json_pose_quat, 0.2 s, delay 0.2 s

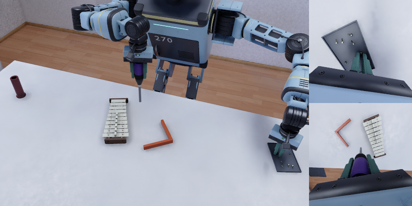R 494 -34 269, 4 1 -100, 26 -96 0, 38. L 489 578 15, 0 0 -100, -31 -95 0, 8. Base. Camera 1372 341 965, -70 -25 -67, -33 94 0
{"right": {"position": [0.494, -0.034, 0.269], "rotation": [0.002, -0.991, -0.133, -0.022], "gripper": 0.038}, "left": {"position": [0.489, 0.578, 0.015], "rotation": [0.001, 0.988, -0.156, 0.000], "gripper": 0.008}, "base": [0.000, 0.000, 0.000]}

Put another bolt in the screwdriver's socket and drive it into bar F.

{"right": {"position": [0.494, -0.034, 0.270], "gripper": 0.001}, "left": {"gripper": 0.000}}
